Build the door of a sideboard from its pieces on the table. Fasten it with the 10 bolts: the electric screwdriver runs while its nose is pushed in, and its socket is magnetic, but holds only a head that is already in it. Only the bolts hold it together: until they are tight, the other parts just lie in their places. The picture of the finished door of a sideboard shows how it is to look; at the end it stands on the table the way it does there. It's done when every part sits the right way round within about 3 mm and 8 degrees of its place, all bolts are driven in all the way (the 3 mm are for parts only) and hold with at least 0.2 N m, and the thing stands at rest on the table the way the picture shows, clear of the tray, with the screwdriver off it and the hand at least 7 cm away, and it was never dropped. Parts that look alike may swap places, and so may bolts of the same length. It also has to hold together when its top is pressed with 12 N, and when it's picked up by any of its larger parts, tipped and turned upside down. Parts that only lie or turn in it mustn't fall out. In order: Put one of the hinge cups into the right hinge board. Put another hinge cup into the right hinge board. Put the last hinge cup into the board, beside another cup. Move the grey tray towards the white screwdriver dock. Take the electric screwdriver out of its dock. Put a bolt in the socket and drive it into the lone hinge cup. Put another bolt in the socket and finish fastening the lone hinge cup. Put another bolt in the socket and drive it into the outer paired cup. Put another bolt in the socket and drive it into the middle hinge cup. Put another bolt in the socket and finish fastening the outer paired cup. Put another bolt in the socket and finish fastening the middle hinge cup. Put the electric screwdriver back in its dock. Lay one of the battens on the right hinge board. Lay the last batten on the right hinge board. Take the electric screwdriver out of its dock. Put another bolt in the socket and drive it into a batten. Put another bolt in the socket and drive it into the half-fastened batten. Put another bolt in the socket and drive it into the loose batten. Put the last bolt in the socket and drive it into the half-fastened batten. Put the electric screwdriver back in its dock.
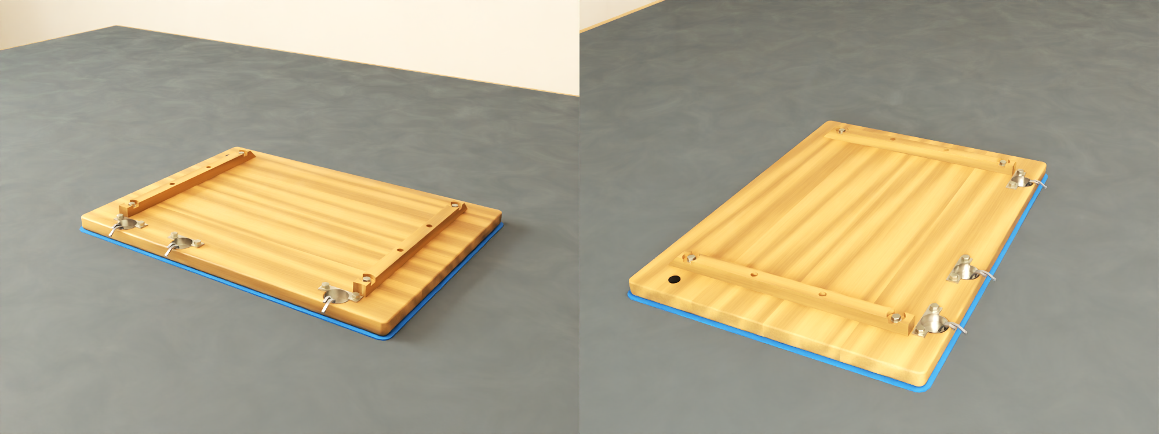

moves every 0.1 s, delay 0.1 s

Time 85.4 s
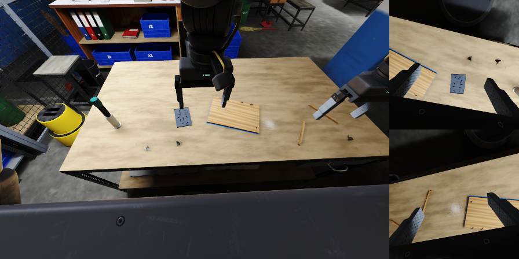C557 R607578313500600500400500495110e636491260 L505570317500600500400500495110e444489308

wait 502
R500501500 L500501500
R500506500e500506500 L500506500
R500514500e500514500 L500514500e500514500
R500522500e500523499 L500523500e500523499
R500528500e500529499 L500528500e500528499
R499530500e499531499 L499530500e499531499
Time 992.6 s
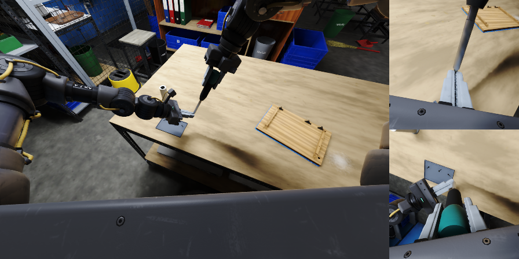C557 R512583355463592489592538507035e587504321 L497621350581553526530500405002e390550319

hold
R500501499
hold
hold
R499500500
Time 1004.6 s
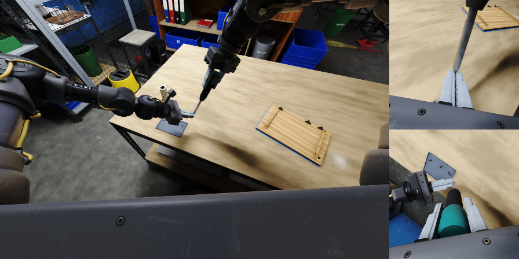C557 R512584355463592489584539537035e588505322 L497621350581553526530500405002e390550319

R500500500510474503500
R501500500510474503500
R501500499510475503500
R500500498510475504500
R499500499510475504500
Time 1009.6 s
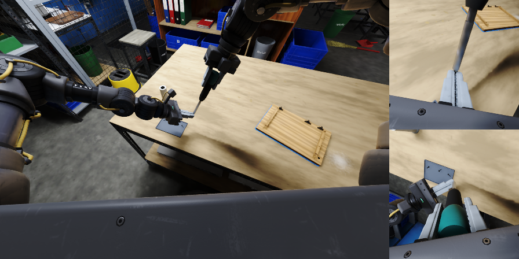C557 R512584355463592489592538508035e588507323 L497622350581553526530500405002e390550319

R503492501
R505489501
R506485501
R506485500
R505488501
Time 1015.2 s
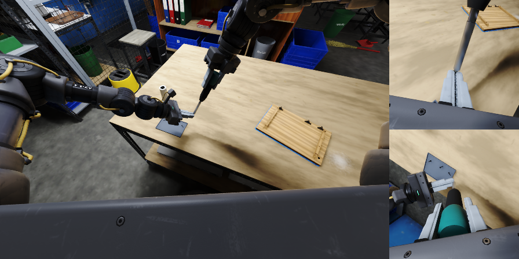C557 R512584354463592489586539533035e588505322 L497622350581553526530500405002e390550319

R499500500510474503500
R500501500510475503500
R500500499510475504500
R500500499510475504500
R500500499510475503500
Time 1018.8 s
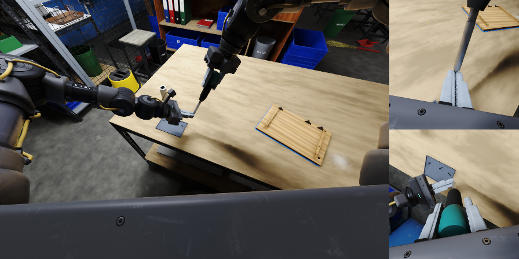C557 R512584355463592489591539516035e588507322 L497621350581553526530500405002e390550319

hold
hold
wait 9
R500500500
R500498500
R501496500
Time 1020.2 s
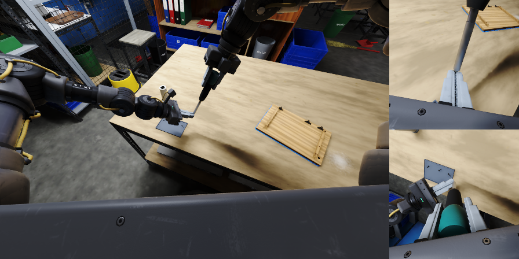C557 R512583355463592488592538507035e588507323 L497621350581553526530500405002e390550319

R502492500
R505488501
R507485502
R507486502
R505488502 L500501499
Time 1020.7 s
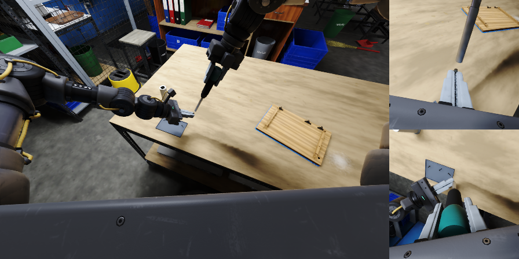C557 R515578355463592488592538507035e589505321 L497621350581553526530500405002e390550319

R503492501
hold
L500500500
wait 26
R500500499
R498503498
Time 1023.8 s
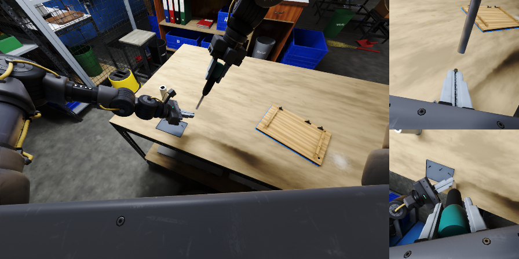C557 R515577356463592488592538507035e589504320 L497621350581553526530500405002e390551319

R496508498
R494512498
R494512497
R495509497
R497506498
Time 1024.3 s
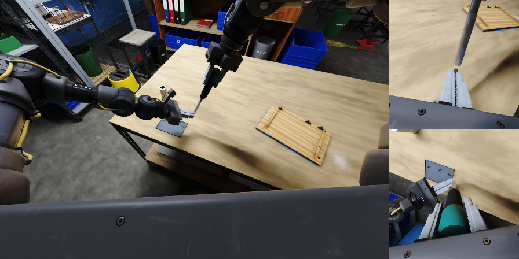C557 R513582355463592488592538507035e589507322 L497621350581553526530500405002e390551318

R498504499e498500500 L500499499
R498503499
hold
hold
R501500499
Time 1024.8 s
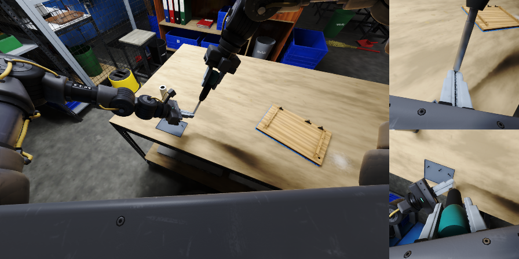C557 R512583355463592488592538507035e588507322 L497621350581553526530500405002e390550319

hold
R500500499
hold
R498500500
R499500500502494501500
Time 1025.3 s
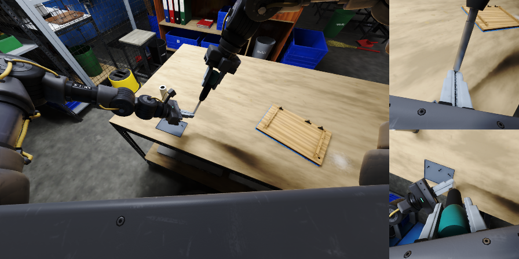C557 R512583355463592488592538507035e588507322 L497621350581553526530500405002e390550319

R501501500506484502500
R501501499509477503500
R500500499510475503500
R499500499511475503500 L500498500
R499500499510475503500
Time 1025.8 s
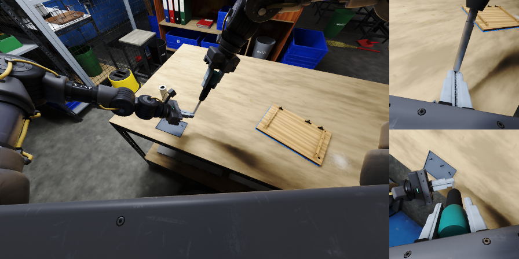C557 R512583355463592488581538544035e587505322 L497621350581553526530500405001e390550319

R500500500510475503500
R501501500510475503500
R501500500510475503500
R500499499510475503500e495491497
R500499499511474503500
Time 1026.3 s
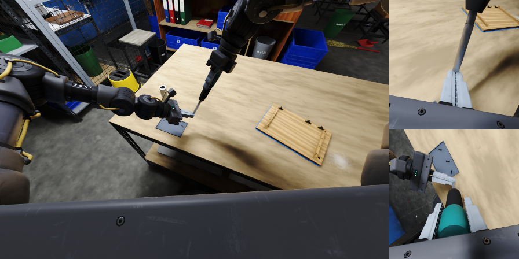C557 R512584355462592488555533577035e587503321 L497621350581553526530500405001e390550319

R499499499511474503500
R500499500510475503500
R500499500510475503500
R500499500508481502500
hold
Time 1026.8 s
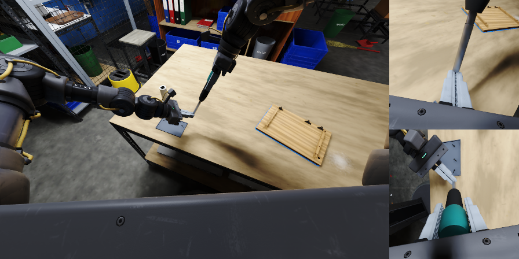C557 R512584355462592488512517598035e585500319 L497621350581553526530500405001e390550319

hold
hold
hold
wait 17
L500500500500500500515
L500500500500500500508
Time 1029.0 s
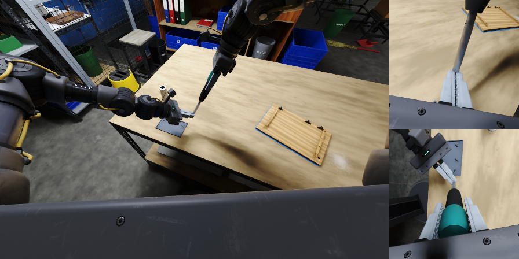C557 R512584355463592488510517598035e585500319 L497621350581553526530500405002e390550319

hold
L500500499
hold
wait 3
L499499500
R501497500 L498498499
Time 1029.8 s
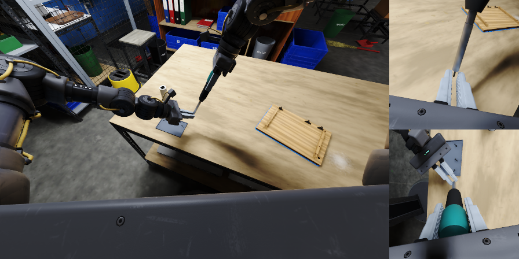C557 R512584355463592488510516598035e585500319 L497621350581553526530500405009e390551319

R502495500 L496497498
R503492501 L494496498
R505491501500501500500 L492495498499499500503
R510490502499503499500 L492496498495497501500
R518492503497507498500 L492499499488492501500
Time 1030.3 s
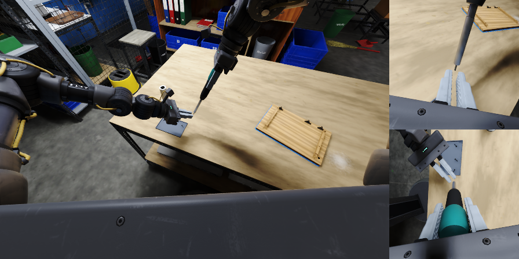C557 R513582355463592489511516598035e586498318 L495620349581553526531500405009e387549317

R528496505496512496500 L492501501479486501500
R538499508495518494500 L492504502471479501500
R547502509494523493500e522504495 L492506504464473502500e511483505
R551503510493526492500 L492508504461468503500
R554505510493527492500e524511497 L491507505460464503500
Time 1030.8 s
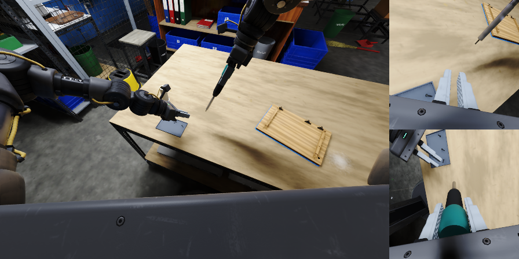C557 R529580358468594490535522591035e593498316 L491621350572565524555466424012e388544318

R554504511493528492500 L490508504461461504500
R553505511494528492500e521512497 L489508504464459504500
R553505511495528492500 L490507504466458505500
R553506510495528492500e517511497 L490507504468457506500e523490508
R553505510496528492500 L491507504471455507500
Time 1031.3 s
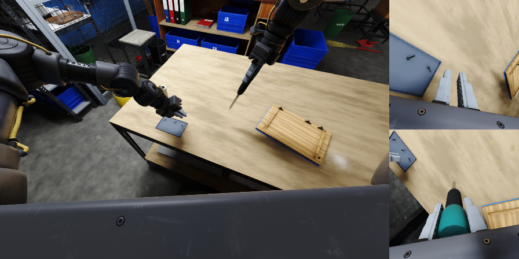C557 R555583364477597493576523561035e604503314 L486625352553583518583445506012e396539321

R553504511496528492500 L491508503473454508500
R553503511497529493500 L490509503475452508500e526498508
R553504510498529493500 L490508503478451509500
R553504510499529493500 L490508503481450510500
R554503511499529493500 L491507503483450510500
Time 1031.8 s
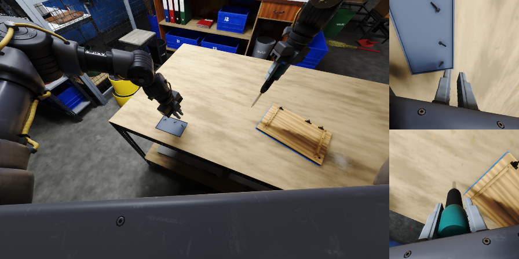C557 R585585369487599496599513511035e611507311 L480629354527596510542479588012e412536326

R553504511499529493500 L491508503486450511500e530504507
R551504511499528493500 L491509503489453511500
R548505511500526494500 L492509502492459511500
R542507509501523495500 L494511501494468508500
R532510507501518496500 L496509501497478506500
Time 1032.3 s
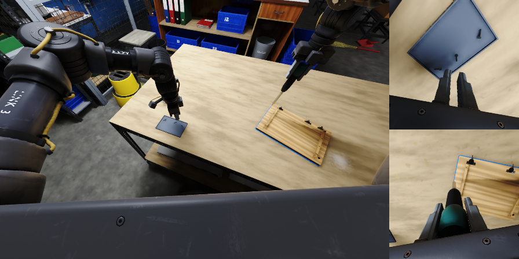C557 R610588375496600499593503463035e612512313 L476634356504600502467500594012e424541329

R521511504501512497500 L497508500499488503500
R511511502501506498500 L498505500
R504508500 L499503500500499501500
R500506499
R500503499 L500500499
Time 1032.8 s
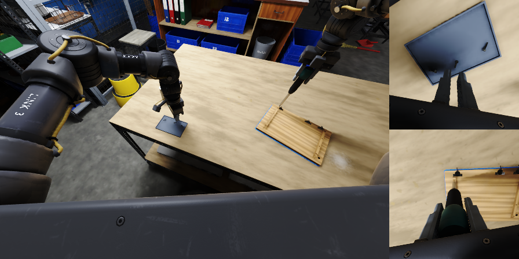C557 R618594376500600501586500450035e614516314 L475637356500600500453500588012e427543329

R500501500
hold
hold
hold
R500499499
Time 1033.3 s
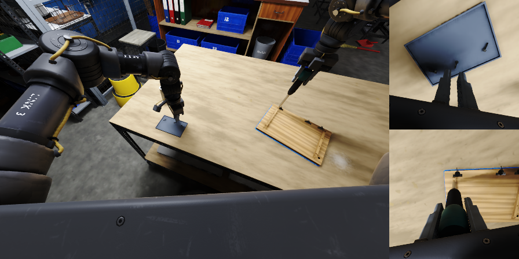C557 R618595376500600501587500450035e614516314 L475637356499600500453500588012e427543329

hold
hold
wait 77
R500501500 L497502498
R500504500 L494505497
R499506500 L491508496
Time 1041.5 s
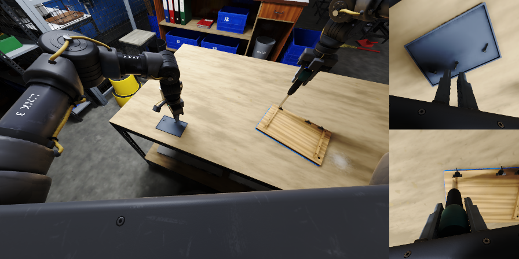C557 R618596376500600501587500450035e614517314 L475637356499600500453500588012e426543329

R499506500 L491509495
R499505500 L493509496
R500504500 L496508498
R500503500 L499508499
R500502499 L500507500
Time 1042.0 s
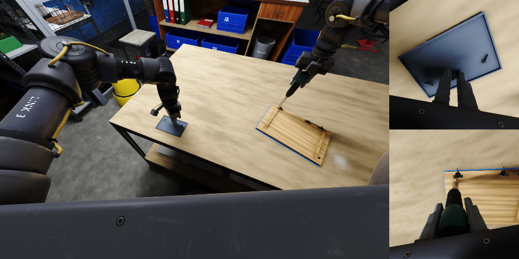C557 R618599377500600501587500450035e615519315 L472642354499600500453500588012e423546329

L500506500
L500504501
hold
hold
L500501500
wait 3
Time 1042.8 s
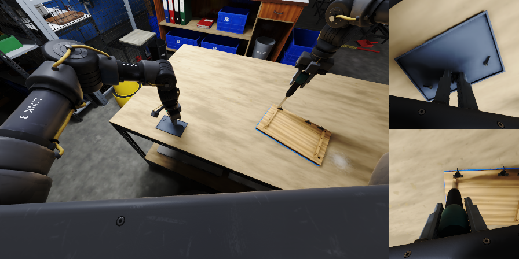C557 R618599377500600501587500450035e615519315 L472644354499600500453500588012e424548329

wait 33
L500501500500500500488
hold
R500500500
R501499500
R501498500
hold
hold
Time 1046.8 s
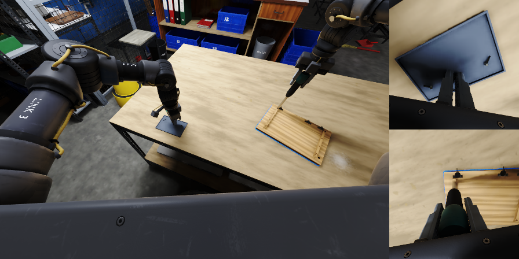C557 R618599376500600501587500450035e615518315 L472643354500600500453500588006e423548329

hold
R499500500
R499501500
R500503499
hold
